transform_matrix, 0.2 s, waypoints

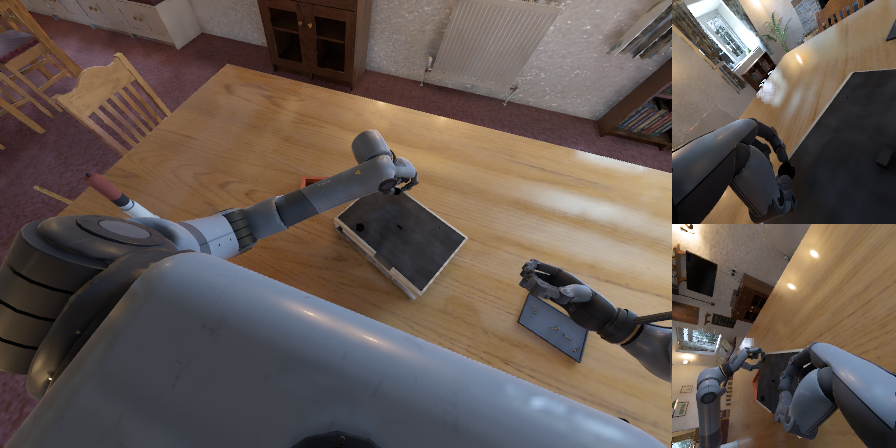R 363 -289 193, -8 100 5, 81 9 -58, 0, tips 17 39 108, 24 50 109, 6 44 72, -13 41 64. L 564 -2 82, 3 -3 -100, -70 71 -4, 9, tips 17 -28 108, 25 -61 109, 6 -44 71, -13 -41 63. Base. Head 21 62. Camera 110 23 649, 44 17 -88, 36 -93 0
right matrix: 0.585 0.807 -0.082 0.363 0.010 0.095 0.995 -0.289 0.811 -0.584 0.047 0.193; gripper: 0.000; thumb: 0.017 0.039 0.108; index: 0.024 0.050 0.109; middle: 0.006 0.044 0.072; ring: -0.013 0.041 0.064
left matrix: -0.709 -0.704 0.027 0.564 -0.705 0.709 -0.025 -0.002 -0.001 -0.037 -0.999 0.082; gripper: 0.009; thumb: 0.017 -0.028 0.108; index: 0.025 -0.061 0.109; middle: 0.006 -0.044 0.071; ring: -0.013 -0.041 0.063
base: 0.000 0.000 0.000
head: 0.366 1.086

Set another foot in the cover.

right matrix: 0.585 0.807 -0.082 0.363 0.010 0.095 0.995 -0.289 0.811 -0.583 0.047 0.193; thumb: 0.018 0.041 0.107; index: 0.024 0.049 0.108
left matrix: -0.710 -0.704 0.028 0.563 -0.705 0.709 -0.026 -0.002 -0.002 -0.038 -0.999 0.070; gripper: 0.007; thumb: 0.017 -0.028 0.107; index: 0.025 -0.060 0.108; middle: 0.006 -0.044 0.072; ring: -0.013 -0.041 0.064
